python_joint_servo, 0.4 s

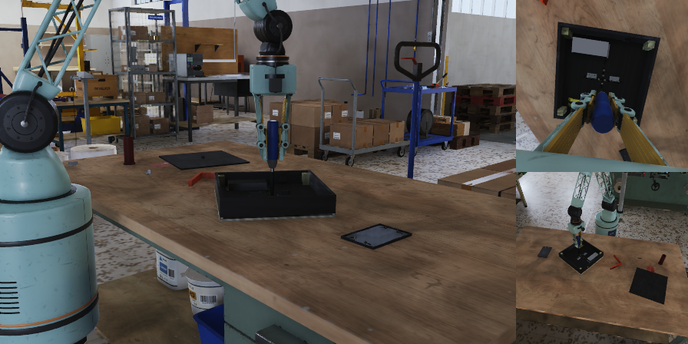R joints 61 24 119 0 36 -77, 332 -547 160, 0 -1 -100, 28 -96 1, 31. Torso joints 5. Base. Camera -1076 -731 419, 96 15 -22, 16 -99 0
arm.servo_j([1.068, 0.418, 2.084, 0.001, 0.631, -1.350])
arm.gripper.move(0.031)
torso.move(0.005)
base.move(0.000, 0.000, 0.000)

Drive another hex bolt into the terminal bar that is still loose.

arm.servo_j([1.067, 0.413, 2.085, 0.002, 0.630, -1.350])
arm.gripper.move(0.000)
